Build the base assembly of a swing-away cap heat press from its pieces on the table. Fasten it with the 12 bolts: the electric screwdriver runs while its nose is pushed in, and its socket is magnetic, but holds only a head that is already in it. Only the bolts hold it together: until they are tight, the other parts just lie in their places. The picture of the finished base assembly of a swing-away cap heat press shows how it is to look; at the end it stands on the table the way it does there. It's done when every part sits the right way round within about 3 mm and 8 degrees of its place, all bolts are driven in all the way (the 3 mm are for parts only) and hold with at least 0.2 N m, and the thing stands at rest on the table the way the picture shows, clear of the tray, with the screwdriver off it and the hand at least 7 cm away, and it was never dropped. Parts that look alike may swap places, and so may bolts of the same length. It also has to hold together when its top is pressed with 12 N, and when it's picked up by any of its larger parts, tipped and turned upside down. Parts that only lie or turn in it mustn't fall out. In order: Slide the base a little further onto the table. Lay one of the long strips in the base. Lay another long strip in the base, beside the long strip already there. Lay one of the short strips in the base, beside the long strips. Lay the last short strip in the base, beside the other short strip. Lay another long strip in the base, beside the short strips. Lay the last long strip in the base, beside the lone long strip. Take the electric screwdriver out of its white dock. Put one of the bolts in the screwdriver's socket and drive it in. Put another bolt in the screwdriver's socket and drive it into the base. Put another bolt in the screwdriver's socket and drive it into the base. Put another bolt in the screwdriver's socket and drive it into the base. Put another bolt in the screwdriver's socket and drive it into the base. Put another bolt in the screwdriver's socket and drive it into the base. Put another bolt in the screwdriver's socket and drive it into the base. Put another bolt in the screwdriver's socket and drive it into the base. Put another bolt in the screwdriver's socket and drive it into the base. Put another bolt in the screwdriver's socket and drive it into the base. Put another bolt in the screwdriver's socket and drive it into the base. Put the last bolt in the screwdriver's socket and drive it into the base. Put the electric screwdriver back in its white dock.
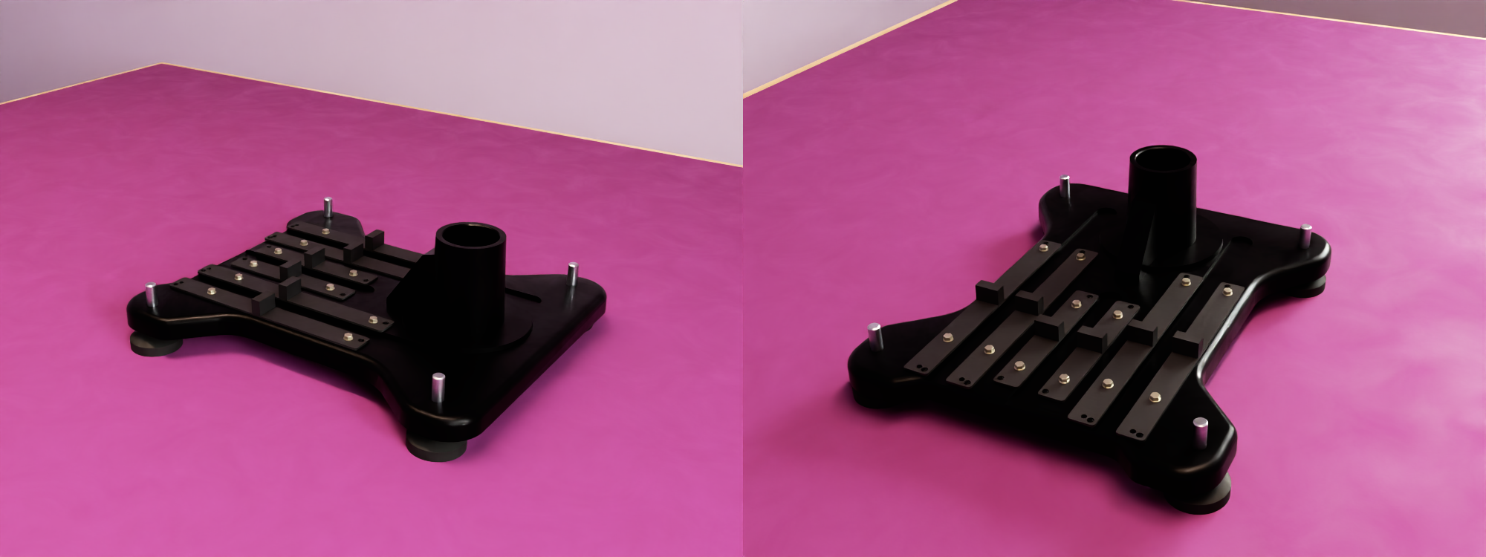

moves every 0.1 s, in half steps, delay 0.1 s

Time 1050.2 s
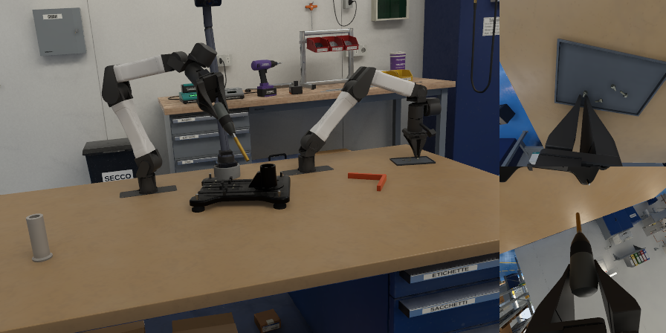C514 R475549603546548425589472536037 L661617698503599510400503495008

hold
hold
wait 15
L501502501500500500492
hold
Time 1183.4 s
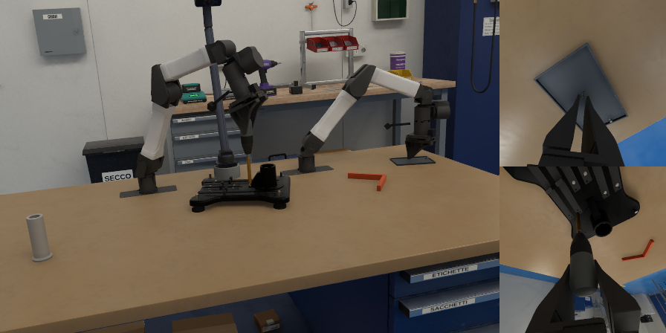C514 R493564602536591481549499587037 L650615690502600501566498576011

hold
hold
hold
hold
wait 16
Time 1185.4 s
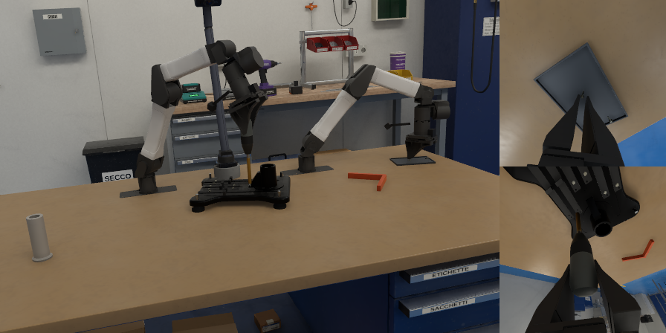C514 R493564602536591481549499587037 L650615690502600501566498576011

hold
R513494496497500494500 L501502501
L501502499
R516498496 L503504497
R516502496 L503504497500500497500
R516506496499498496500 L504508499
R516510496 L506510500
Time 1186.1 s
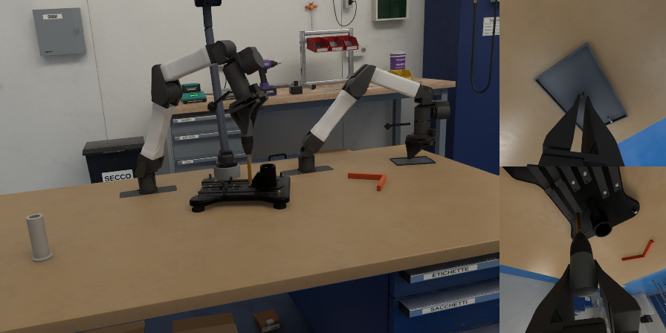C514 R493565603536591481549499587037 L649616689502600501566498575011

R516508496499500496500 L506512500
R514508497 L503514500
R513506496499500496500 L500512500
R513504496
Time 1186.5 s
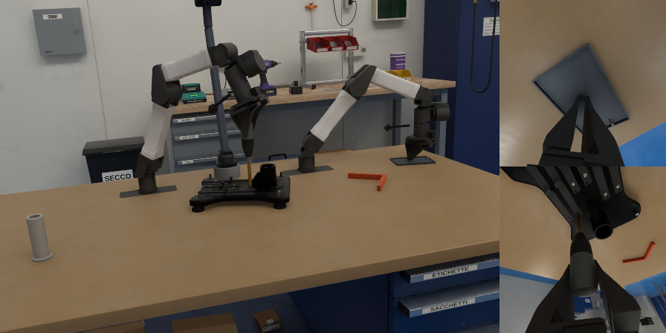C514 R493567603535592481548499588037 L649618689502600501566498575011

R511500494
hold
R513498496
hold
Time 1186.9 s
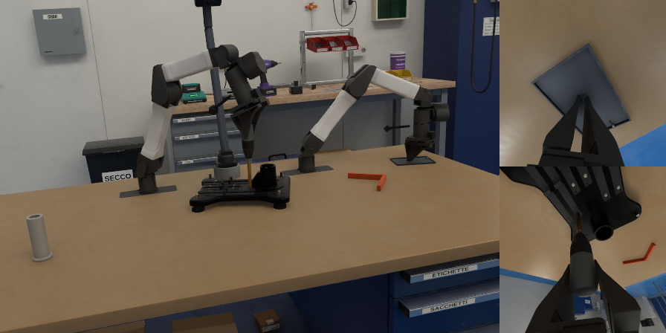C514 R493568602535592481548499587037 L649618689502600501566498575011

R513498496
R513496496
hold
R514494497
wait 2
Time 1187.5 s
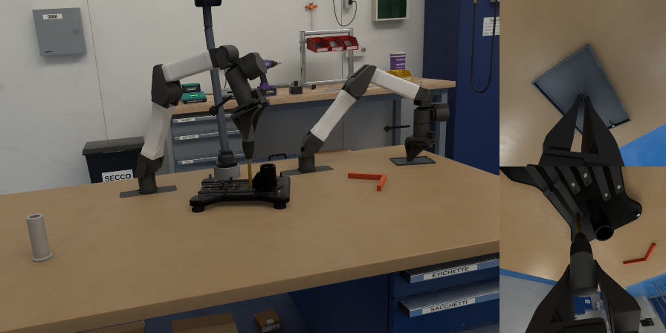C514 R494568602535592481548499588037 L649618689502600501566498575011

R513494496
hold
R514494494
R514494494496500493500
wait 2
R516492493497500491500
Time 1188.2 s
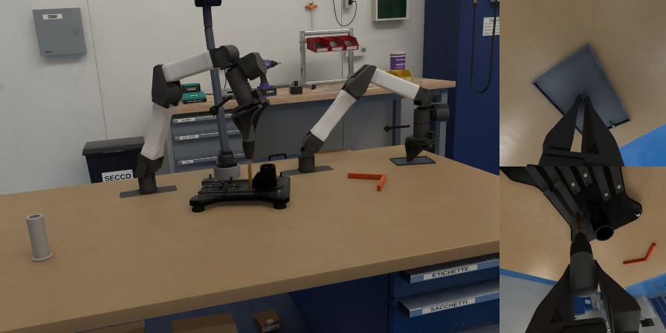C514 R494568602535592481548500588037 L649618689502600501566498575011

hold
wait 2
R518490496
hold
hold
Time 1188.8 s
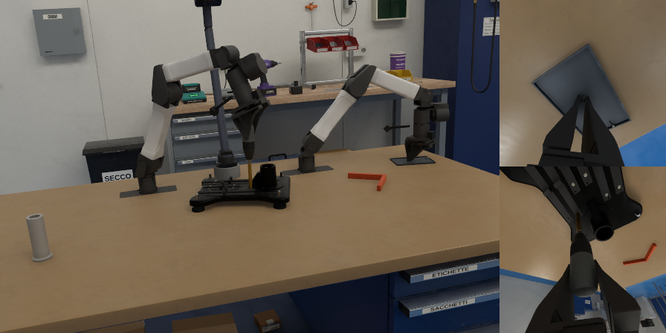C514 R494568602535592481548500588037 L649618689502600501566498575011

hold
R517492494496500490500
hold
hold
hold
